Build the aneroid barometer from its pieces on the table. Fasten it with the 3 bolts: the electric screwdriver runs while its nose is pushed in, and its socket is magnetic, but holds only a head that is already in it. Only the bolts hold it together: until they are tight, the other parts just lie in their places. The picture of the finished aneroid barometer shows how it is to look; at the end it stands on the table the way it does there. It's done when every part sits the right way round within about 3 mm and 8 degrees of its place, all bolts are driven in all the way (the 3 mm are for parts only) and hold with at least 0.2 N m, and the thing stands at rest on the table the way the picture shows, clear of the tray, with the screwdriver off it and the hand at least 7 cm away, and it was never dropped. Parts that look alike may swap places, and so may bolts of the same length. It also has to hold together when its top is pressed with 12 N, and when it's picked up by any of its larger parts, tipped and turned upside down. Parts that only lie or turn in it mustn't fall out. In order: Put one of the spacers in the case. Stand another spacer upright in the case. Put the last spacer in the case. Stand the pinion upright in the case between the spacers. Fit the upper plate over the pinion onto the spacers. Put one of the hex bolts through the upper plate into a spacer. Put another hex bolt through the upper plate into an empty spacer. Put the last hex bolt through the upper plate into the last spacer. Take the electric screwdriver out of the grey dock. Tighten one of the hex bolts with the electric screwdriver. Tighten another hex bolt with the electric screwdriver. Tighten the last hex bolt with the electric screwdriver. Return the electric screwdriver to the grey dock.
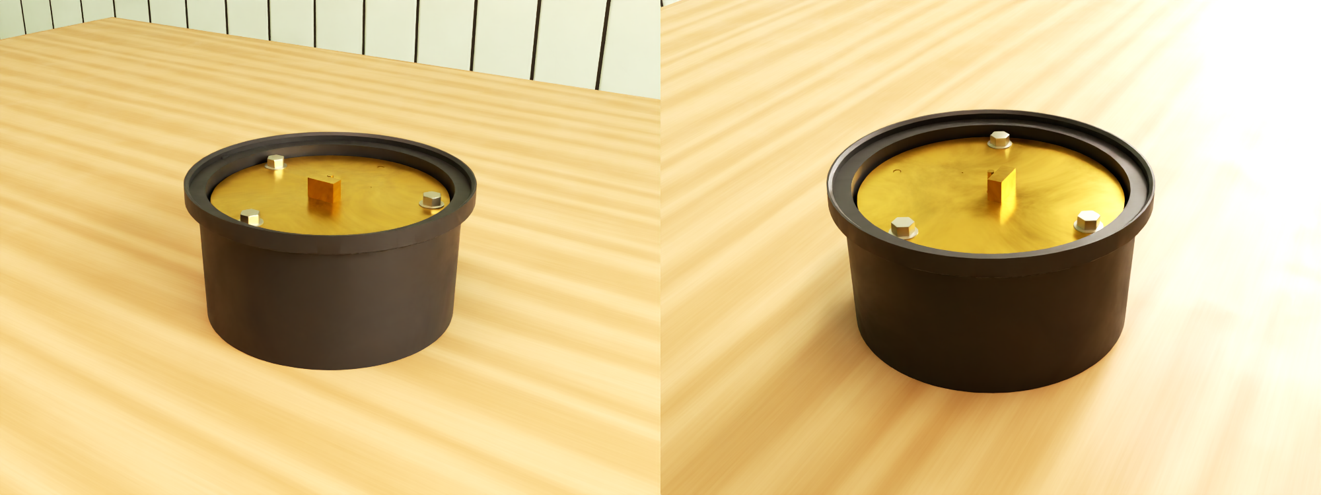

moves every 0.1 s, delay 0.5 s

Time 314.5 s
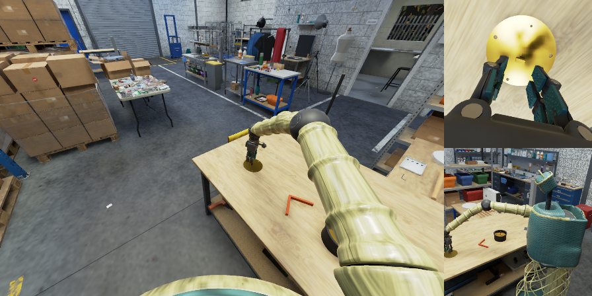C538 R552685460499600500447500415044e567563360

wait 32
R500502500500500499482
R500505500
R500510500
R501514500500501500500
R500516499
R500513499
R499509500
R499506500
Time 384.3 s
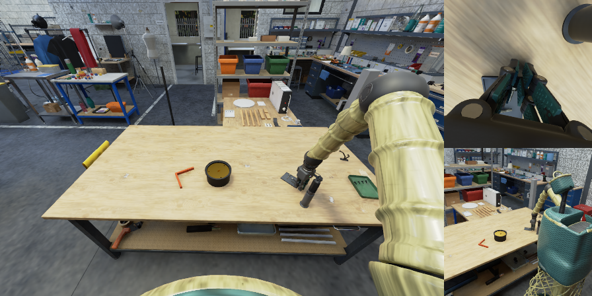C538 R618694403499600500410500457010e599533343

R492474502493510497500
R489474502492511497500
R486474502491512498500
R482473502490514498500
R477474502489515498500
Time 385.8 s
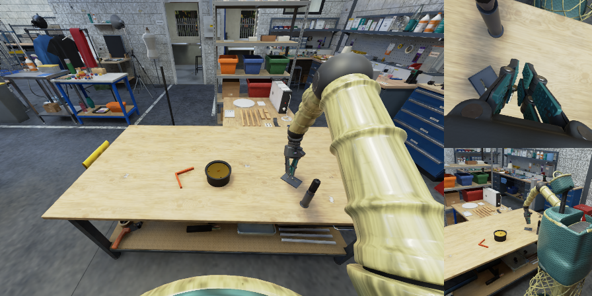C538 R592662407493591459401500517010e567525350

R465495502490515505500
R466496502490515505500
R466497501491515506500
R467498501492515507500
R467498501492515507500
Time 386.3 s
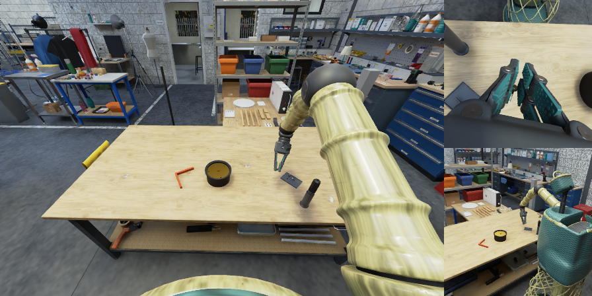C538 R574658409474581447410500543010e564532353

R466499501492515508500
R466500501492515508500
R467501500493515508500
R467500500494516509500e507504501
R466500500494516509500
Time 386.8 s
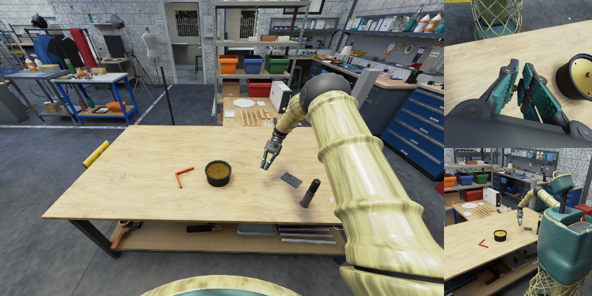C538 R556656410451567445425500566010e566537354

R466500501494515509500
R466501500495515510500
R466502500496516510500
R466502499496516510500
R467502498497515510500
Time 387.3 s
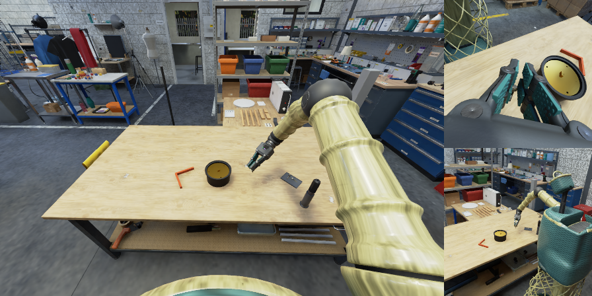C538 R537656411428551454446500584010e569540355

R470502498497514509500e509504499
R474502499498512508500
R475503499499511507500
R476504499499511507500
R477505499499511507500
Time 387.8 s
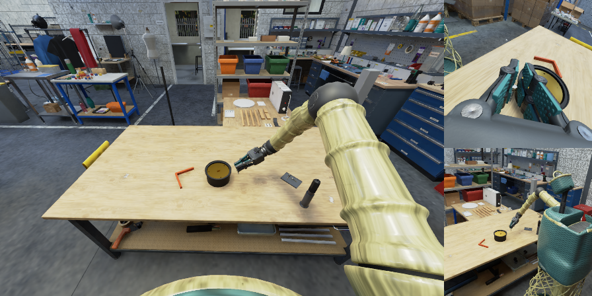C538 R519657412410533473471499596010e575542354

R480506500499510506500
R484506499500507505500
R490504499500505504500
R494502499500503502500
hold
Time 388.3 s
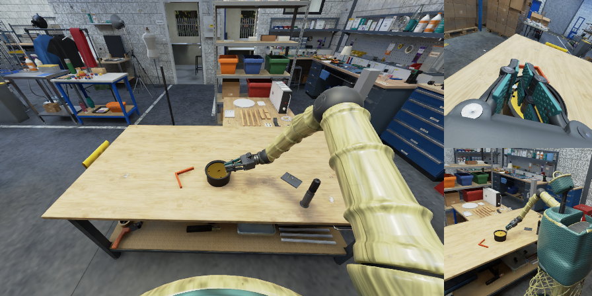C538 R505658412402519492491500600010e579546354

R499500500500501500500
hold
hold
hold
hold
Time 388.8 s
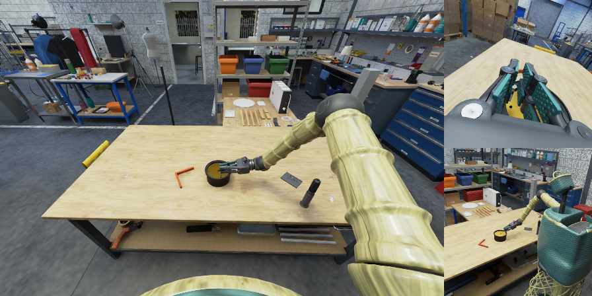C538 R500660412401513500500500600010e582550354

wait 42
R500502501
R499504502
R499507504
R499508505e494508503
R499507503
R499505501
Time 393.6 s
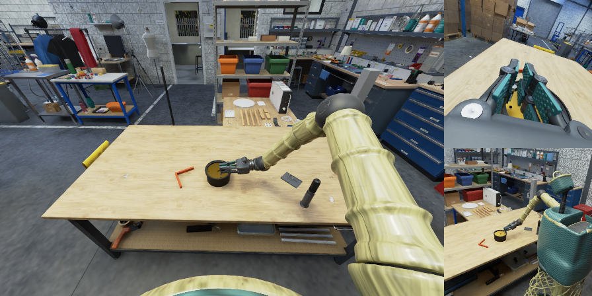C538 R500660412401513500500500600010e582550354

hold
R500501500
hold
hold
hold
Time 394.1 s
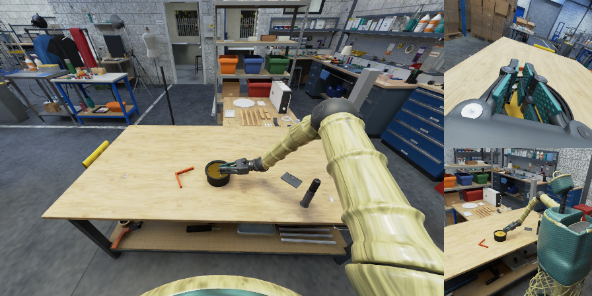C538 R500664413401513500500500600010e580553356

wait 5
R500500500
R500502500
hold
R500502500
R500502500
R500502499
R499502500
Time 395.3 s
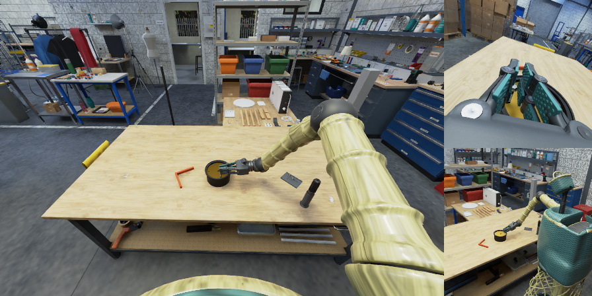C538 R500664414401513500500500600010e580554356

R500502500
R500502500
R500502500
R499502500
R499502500
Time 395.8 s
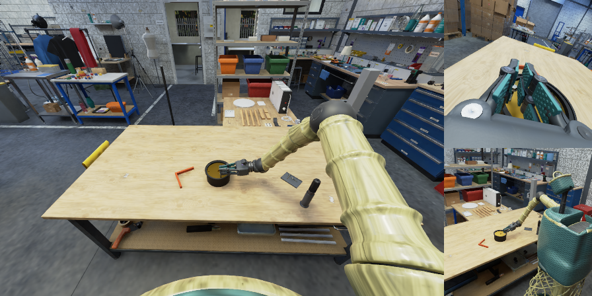C538 R500666414401513500500500600010e580555356

R500502500
R500502500
hold
hold
hold
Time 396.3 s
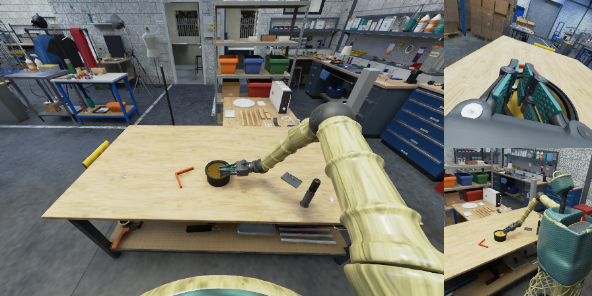C538 R500667414401513500500500600010e580556356

hold
Re547520491
R500501499
R504502501
R499504500
R497504500
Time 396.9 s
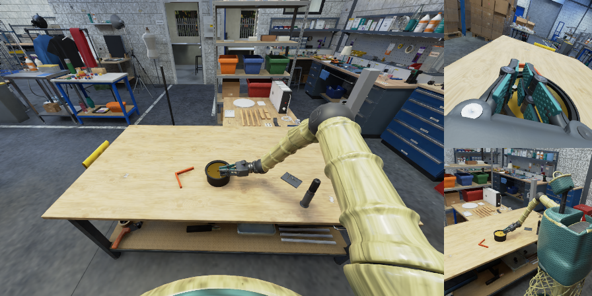C538 R500668414401513500500500600010e580557356

R499504499
R501505500
R500506500
R499503500
hold
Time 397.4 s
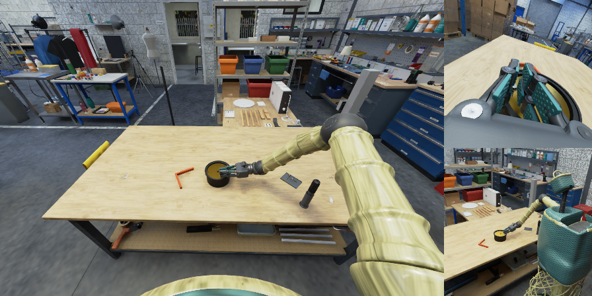C538 R500671413401514500500500600009e592564354

hold
hold
hold
R500500500500500500514
R500500500500500500507
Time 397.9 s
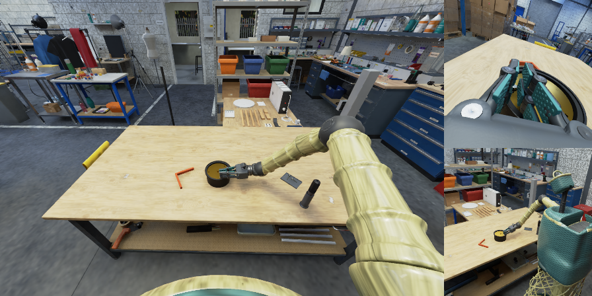C538 R500673413401513500500500600009e591566354

hold
hold
hold
hold
R500499500501500500504
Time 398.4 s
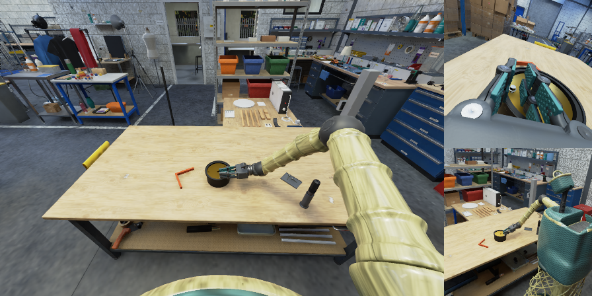C538 R500673414401513500500500600023e591566354

hold
hold
R499497499
R500493500
R502487500
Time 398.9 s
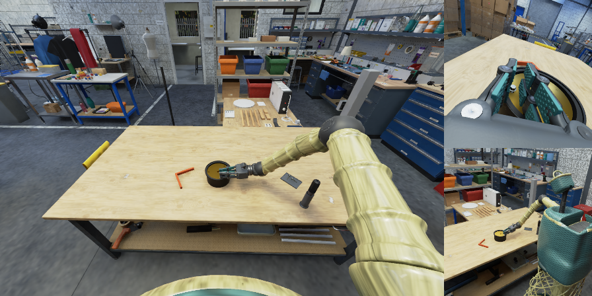C538 R500673414401513500500500600017e591566354

R504484500
R505484500
R505486500
hold
hold
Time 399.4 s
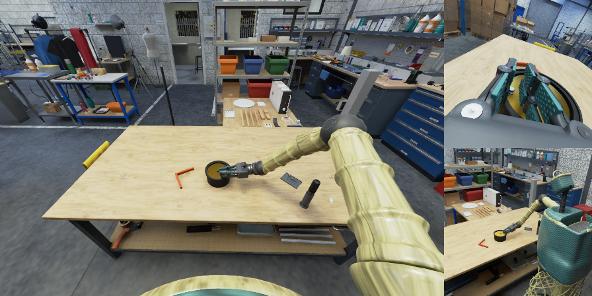C538 R500670414401513500500499600017e592564353

hold
R500499500
hold
hold
hold
